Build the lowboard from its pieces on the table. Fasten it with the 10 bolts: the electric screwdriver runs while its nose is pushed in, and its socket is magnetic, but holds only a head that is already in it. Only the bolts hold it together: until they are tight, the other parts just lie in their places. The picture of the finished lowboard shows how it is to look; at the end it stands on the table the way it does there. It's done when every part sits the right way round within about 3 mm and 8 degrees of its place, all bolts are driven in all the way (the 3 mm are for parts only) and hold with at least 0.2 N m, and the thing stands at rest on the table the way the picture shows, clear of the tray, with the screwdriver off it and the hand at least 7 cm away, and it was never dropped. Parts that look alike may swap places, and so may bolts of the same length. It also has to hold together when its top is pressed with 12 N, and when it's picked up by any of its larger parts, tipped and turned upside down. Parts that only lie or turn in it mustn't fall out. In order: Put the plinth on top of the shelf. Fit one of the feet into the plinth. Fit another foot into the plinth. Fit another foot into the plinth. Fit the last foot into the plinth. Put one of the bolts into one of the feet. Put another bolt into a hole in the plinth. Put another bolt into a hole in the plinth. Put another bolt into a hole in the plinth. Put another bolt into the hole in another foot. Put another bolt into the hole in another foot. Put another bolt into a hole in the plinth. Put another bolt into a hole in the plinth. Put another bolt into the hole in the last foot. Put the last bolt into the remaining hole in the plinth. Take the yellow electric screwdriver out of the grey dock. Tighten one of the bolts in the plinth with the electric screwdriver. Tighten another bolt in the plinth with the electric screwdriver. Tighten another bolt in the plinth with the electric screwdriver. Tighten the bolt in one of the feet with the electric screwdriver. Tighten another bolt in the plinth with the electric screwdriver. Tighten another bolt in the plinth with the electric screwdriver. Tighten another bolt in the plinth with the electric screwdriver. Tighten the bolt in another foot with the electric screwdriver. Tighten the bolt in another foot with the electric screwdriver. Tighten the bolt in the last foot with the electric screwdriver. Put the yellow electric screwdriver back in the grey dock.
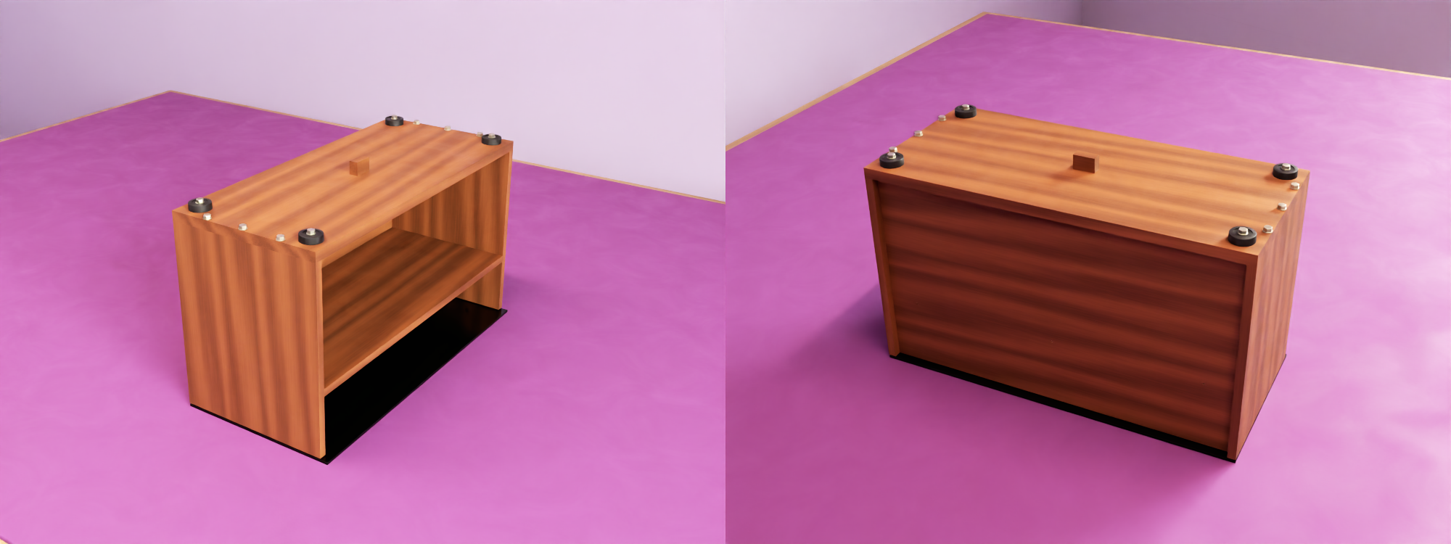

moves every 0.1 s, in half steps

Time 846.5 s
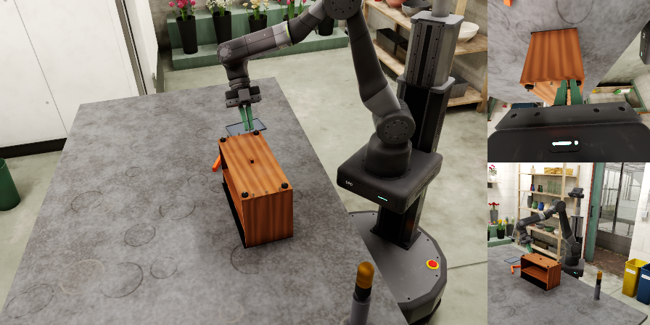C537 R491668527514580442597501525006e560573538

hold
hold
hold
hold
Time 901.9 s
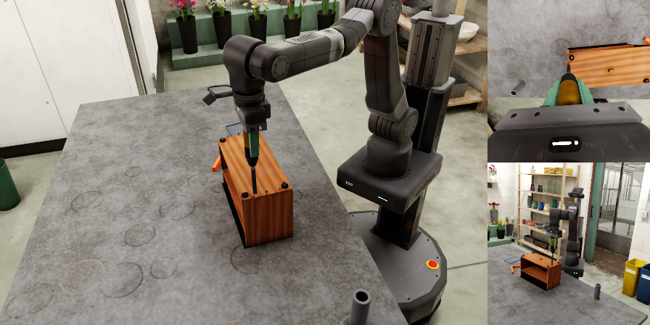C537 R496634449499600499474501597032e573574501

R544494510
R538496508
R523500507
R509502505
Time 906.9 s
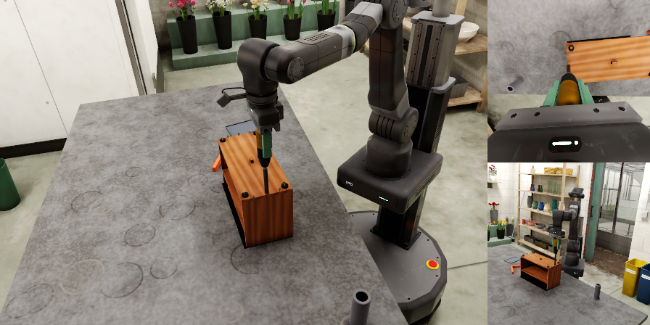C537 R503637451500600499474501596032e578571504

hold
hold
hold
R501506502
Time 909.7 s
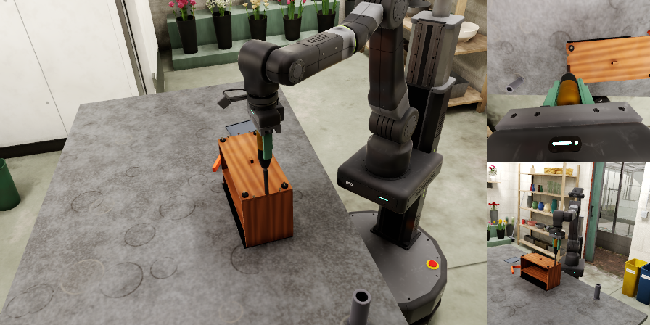C537 R503638451499600499474501596032e578571504

hold
R498508501
hold
R500508500
hold
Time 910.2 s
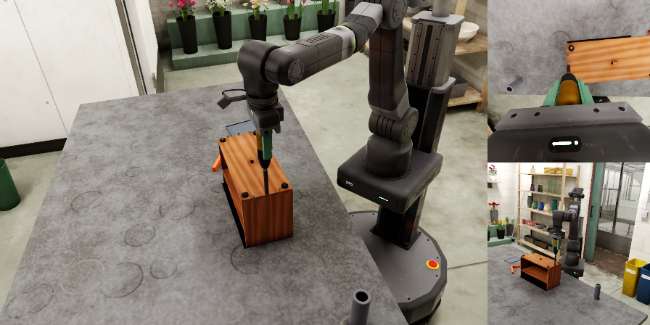C537 R503638451500600499474501596032e578571504

hold
hold
R501510502
hold
hold
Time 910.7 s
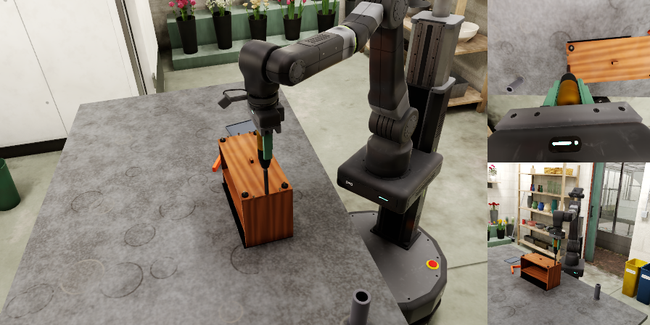C537 R503638451499600499474501596032e578571504

hold
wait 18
R501506502
R501498502
R501488502
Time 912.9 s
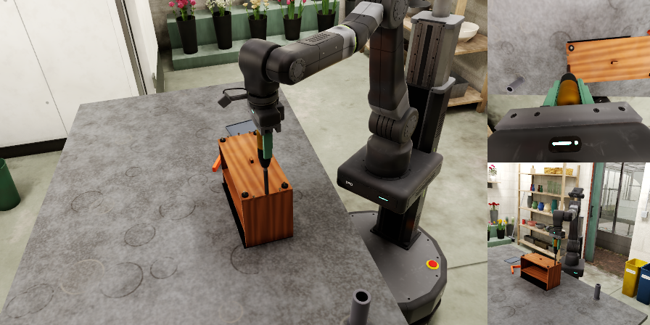C537 R503637451499600499474501596032e578571504

R500480503
R500476503
hold
R501492502
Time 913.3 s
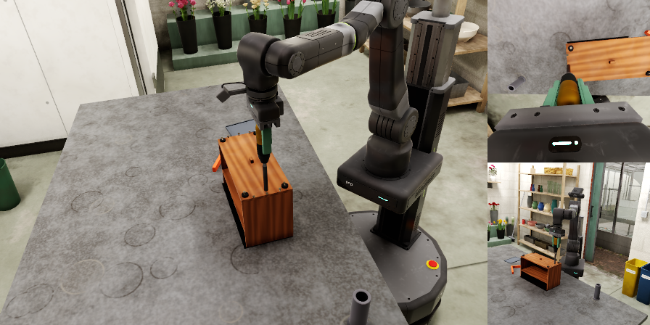C537 R502634451499600499474501597032e578571505

hold
hold
hold
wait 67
R508496504
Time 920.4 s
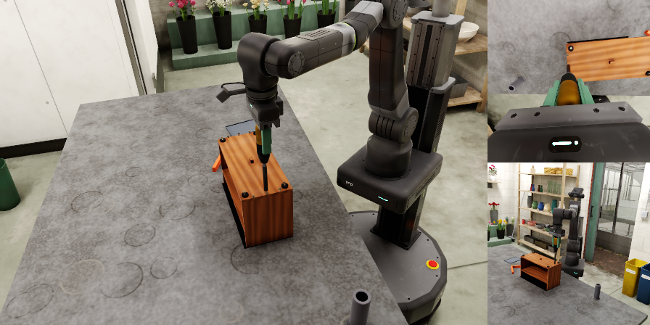C537 R502634451499600499474501597032e578571504

R515496506
R526494507
R536494509
R537496511
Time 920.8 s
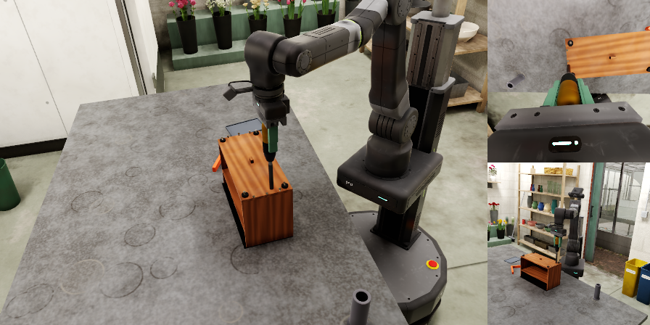C537 R507634452499600499474501597032e582569507

R528500509
R515502506
hold
hold
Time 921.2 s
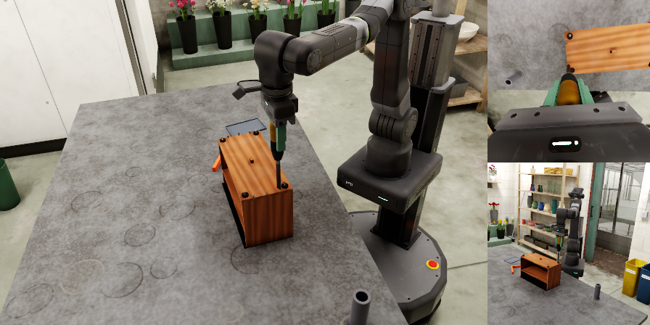C537 R511635453499600499474501597032e584568509

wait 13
R504498502
R506500501
R506500501
R504500502
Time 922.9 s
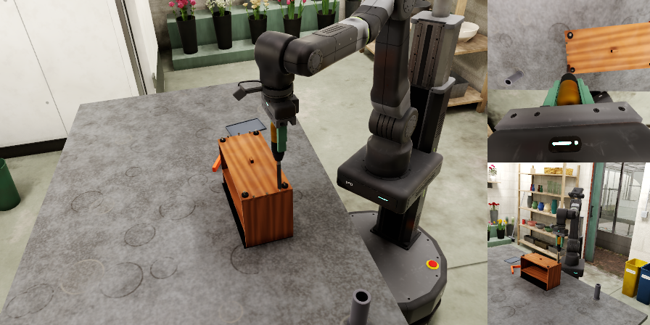C537 R511635453499600499474501597032e585568509

R504500502
R504502502
R504504502
R503506503
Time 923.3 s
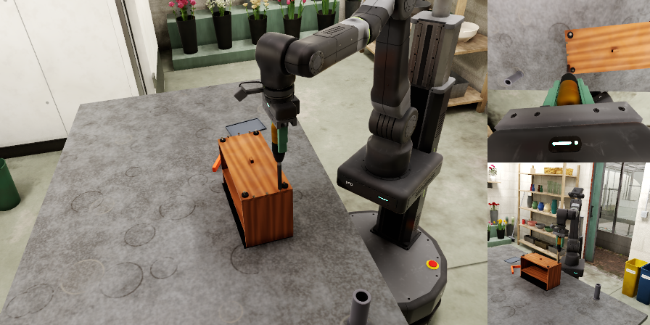C537 R512636453499600499474501597032e585568510

R503506503
R501508502
R503508500
R504508502
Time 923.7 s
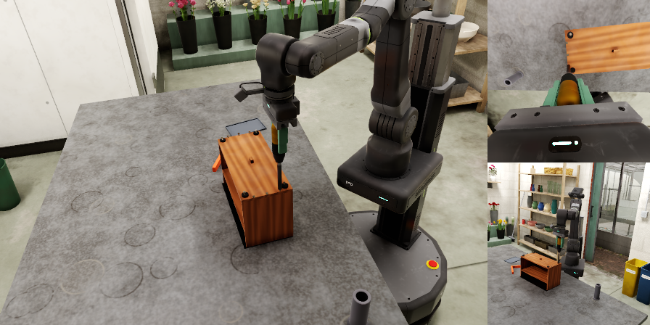C537 R512636453498600498474501597032e585568510

R504508502
hold
R503508500
hold
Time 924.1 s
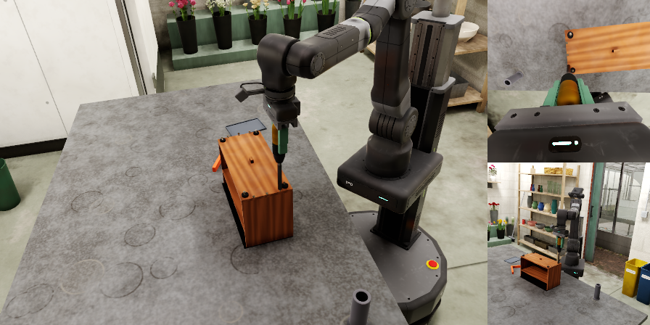C537 R512636453498600498474501597032e585568510

hold
hold
hold
hold
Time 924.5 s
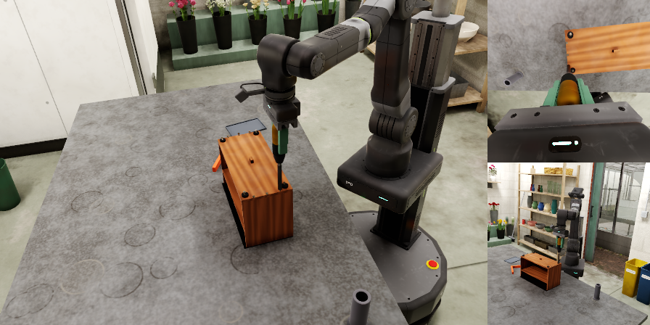C537 R512637453498600498474501597032e585568510

hold
hold
hold
hold
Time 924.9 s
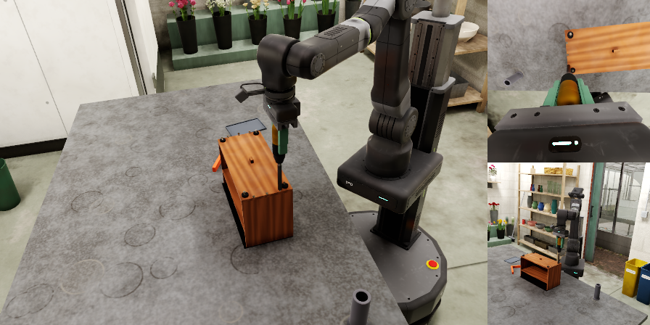C537 R512637453498600499474501597032e585568510

hold
hold
hold
hold
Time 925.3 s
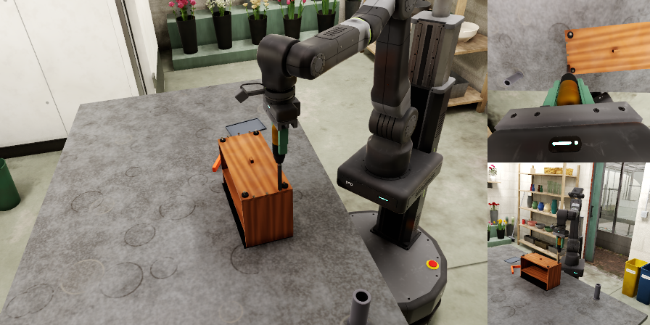C537 R512637453498600499474501597032e585568510

hold
hold
hold
hold
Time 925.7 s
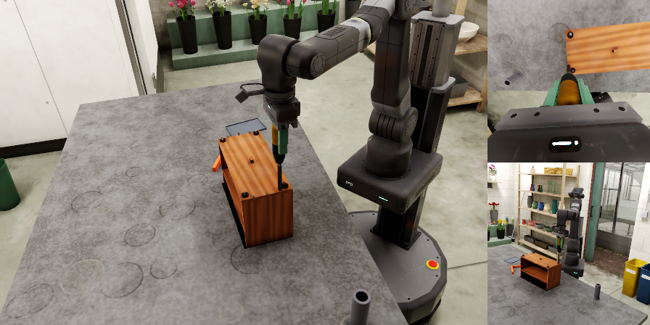C537 R512637453498600499474501597032e585568510

hold
R501506502
R498506501
R500506500
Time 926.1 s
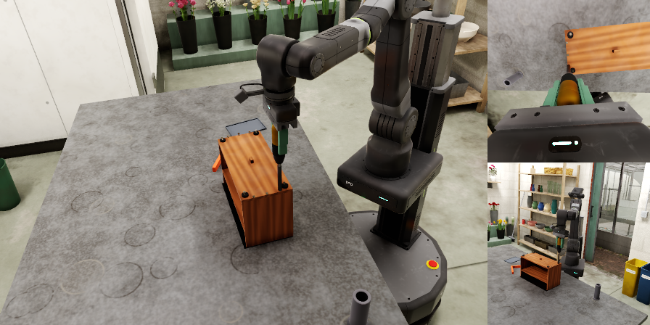C537 R512637453499600498474501596032e585568510

hold
R503506500
hold
R502506499
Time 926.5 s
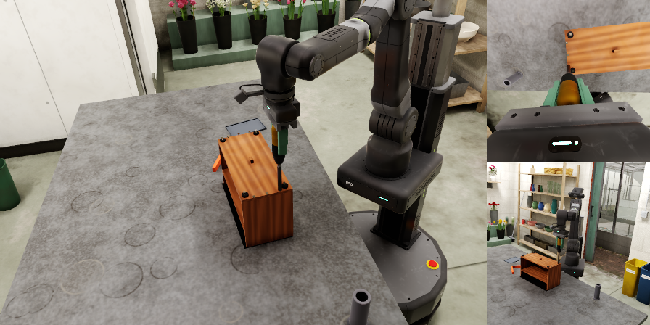C537 R512637453498600499474501597032e585568509

R500506500
hold
hold
hold
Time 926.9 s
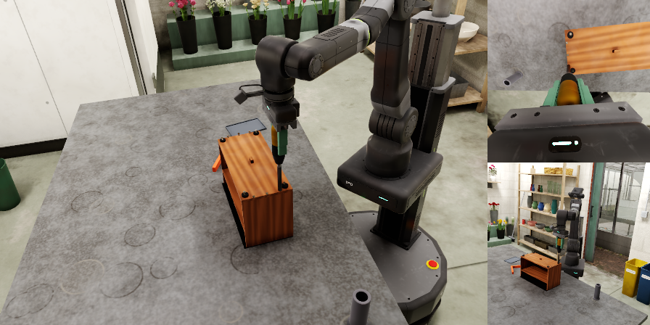C537 R512637453499600499474501597032e585568509

hold
hold
hold
hold
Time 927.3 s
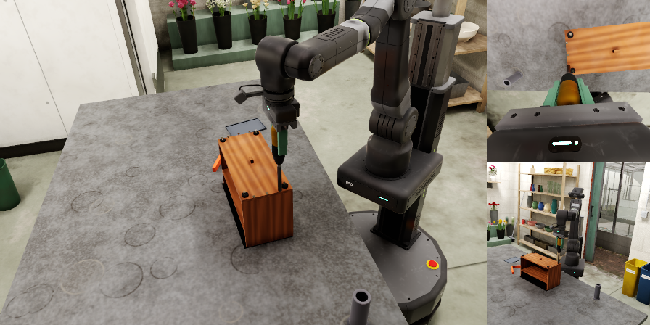C537 R512637453499600499474501597032e585568509

hold
hold
hold
hold
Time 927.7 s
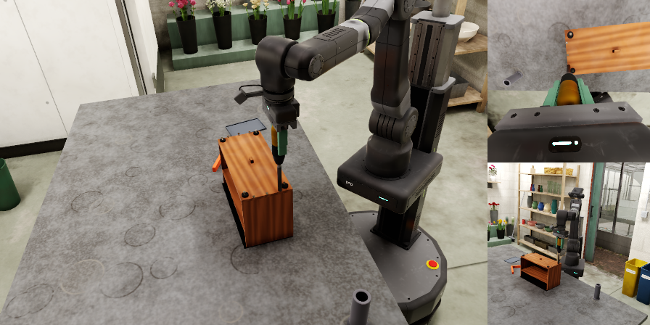C537 R512637453499600499474501597032e585568509

hold
hold
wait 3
R501506502
hold
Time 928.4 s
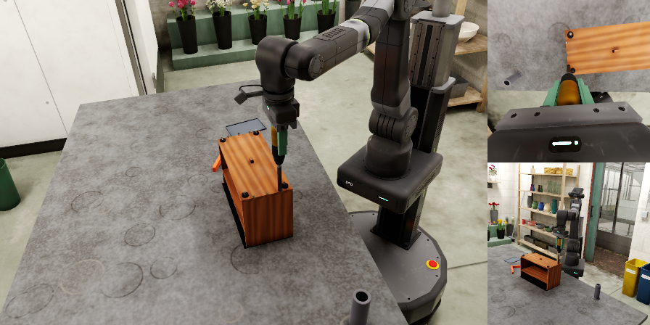C537 R512637453499600499474501597032e585568509

R501506502
hold
R501506502
hold
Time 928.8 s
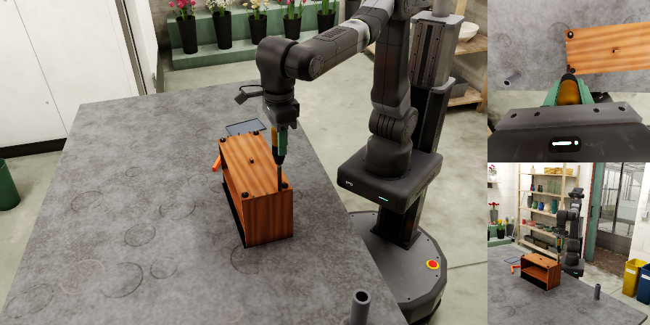C537 R512638453499600499474501596032e585568509

R503506500
hold
R502508499
hold
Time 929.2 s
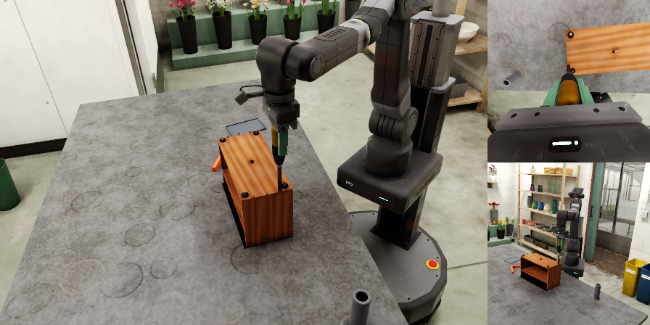C537 R512638453498600499473501596032e585568509

hold
hold
hold
R501506502
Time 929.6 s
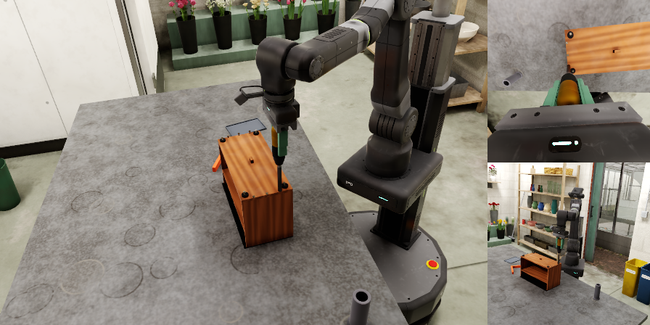C537 R512638453499600499474501597032e585568509

hold
hold
hold
hold
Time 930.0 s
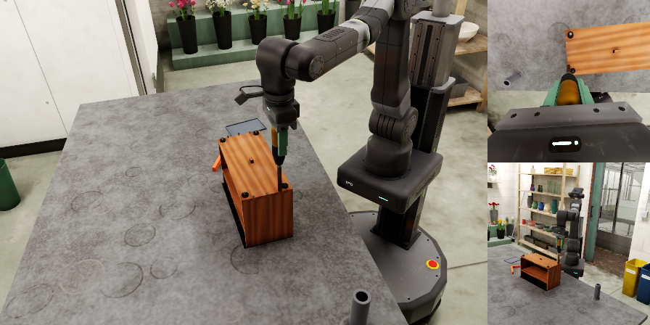C537 R512638453499600499474501596032e585568509

R501508502
hold
hold
hold
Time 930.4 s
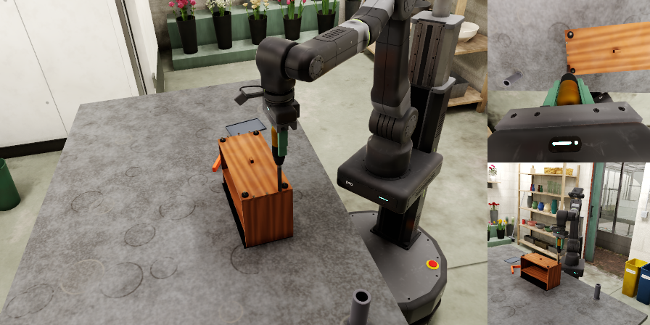C537 R512638453499600499474501596032e585568509

hold
R500508500
hold
hold
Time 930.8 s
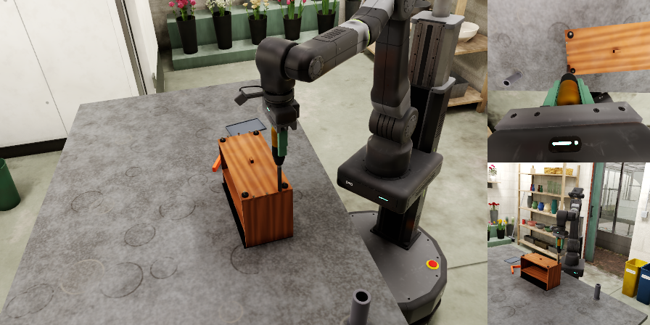C537 R511638453499600499474501596032e585568509

hold
R502508499
hold
hold
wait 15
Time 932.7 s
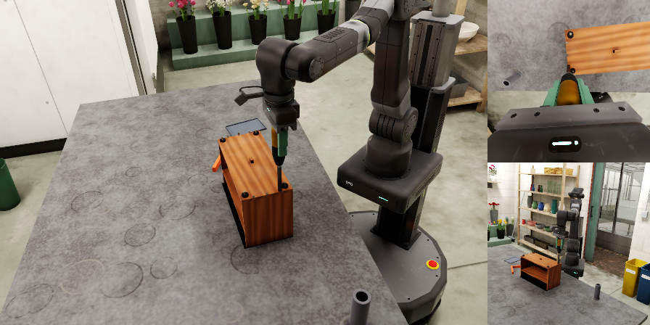C537 R512638453499600499474500597032e585568509

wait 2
R501502502
R501492502
R501478502
R503466500
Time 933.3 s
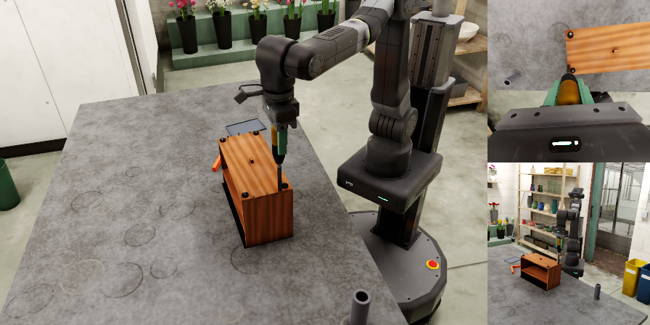C537 R511637453499600499474501597032e585568509

R503466500
R504484502
hold
R501496502
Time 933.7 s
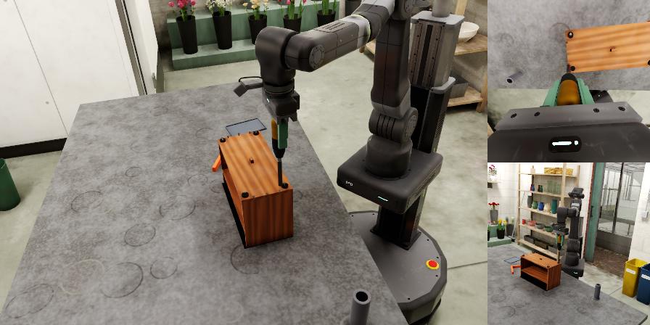C537 R512633453499600499474501597032e585568510

hold
hold
hold
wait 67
R506498508
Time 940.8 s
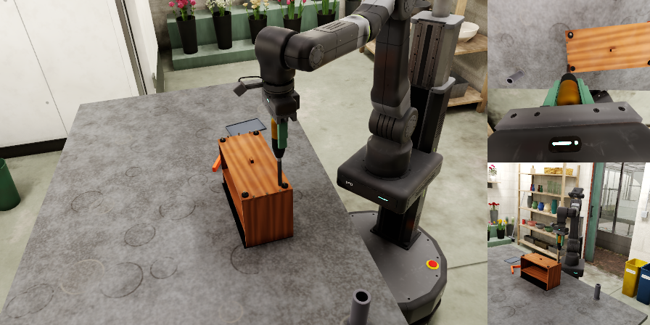C537 R512632453499600499474501597032e585568510

R511500517
R513500523
R513500523
R510500515
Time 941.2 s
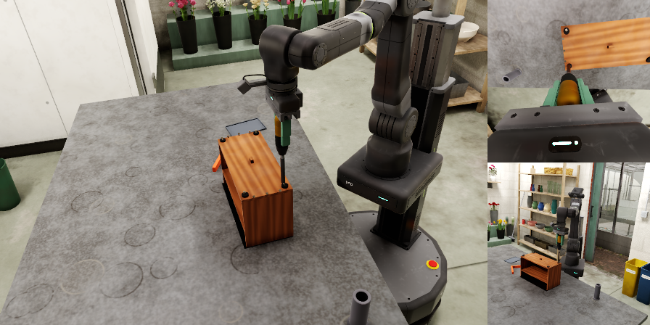C537 R514633457499600499474501596032e588567513

hold
hold
R501498502
hold
hold
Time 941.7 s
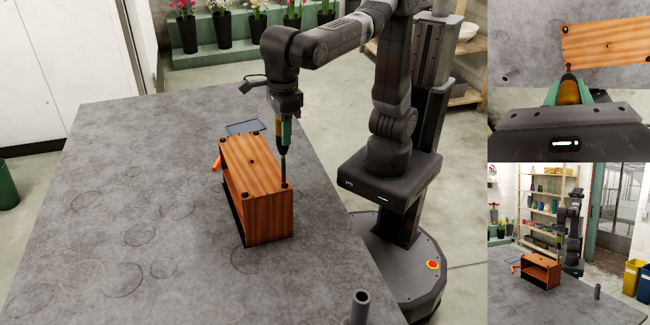C537 R514633457499600499474501597032e588566513

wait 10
R501498502
R501500502
R501502502
R501502502
R497500503499500496500
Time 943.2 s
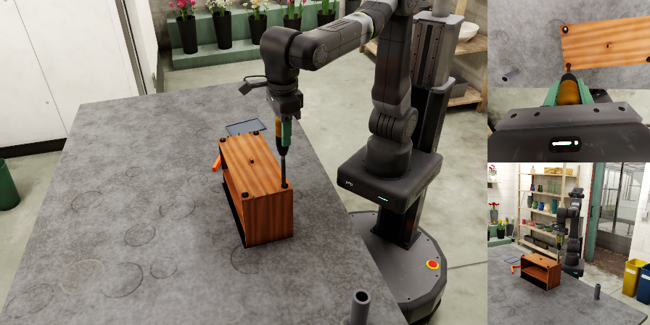C537 R514634457499600499474501597032e588566513

R493500503498500491500
R488498504498500488500
R487500503498500488500
R490498503499500493500
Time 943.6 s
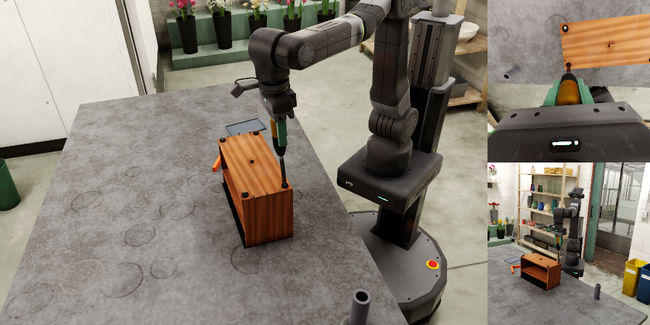C537 R512634458506600498474504596032e583568511

hold
hold
hold
hold
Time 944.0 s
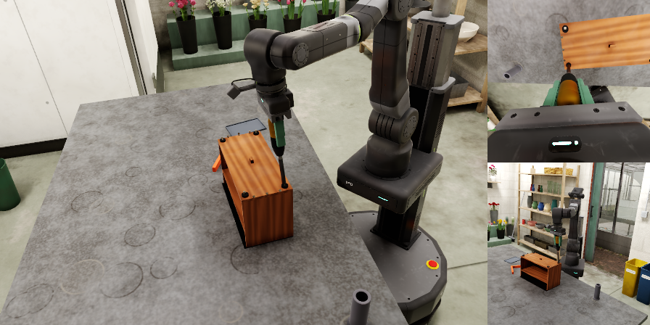C537 R511634458509600498474505596032e583568510

R501498502
hold
hold
hold
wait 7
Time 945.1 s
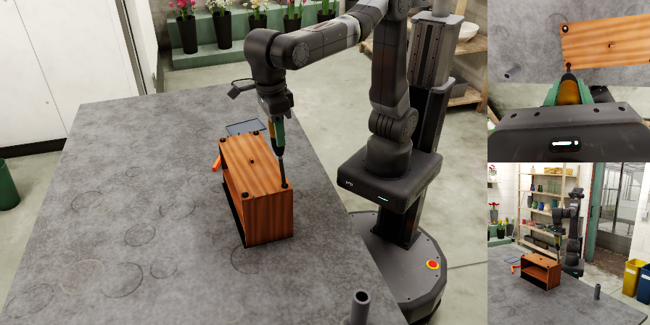C537 R511634458509600498474505596032e583568510

R504498502
R507498499501500504500
R512498498502500509500
R514498499502500512500
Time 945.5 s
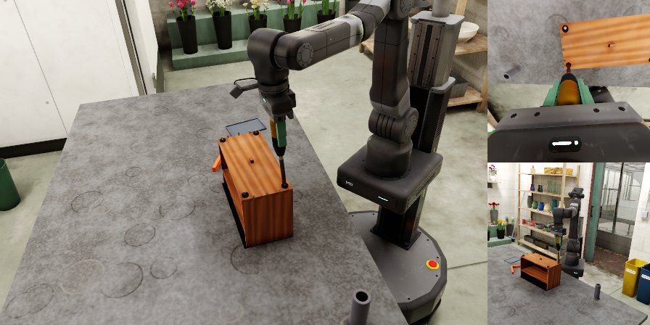C537 R512634458506600498474503596032e584568511

R517498499502500512500
R516496500502500509500
R513498500502500506500
R504500502
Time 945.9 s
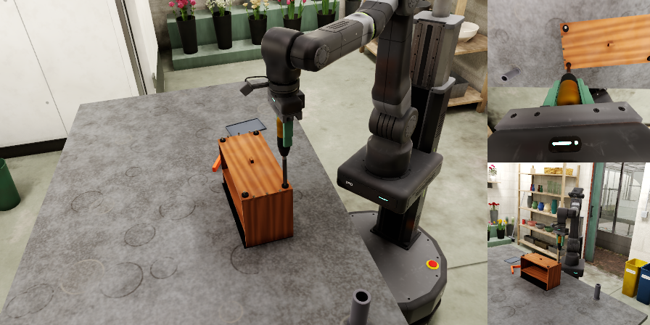C537 R515634457499600499474500597032e588566513

R501504502500500500500
R501506502
R500508500
R501508502
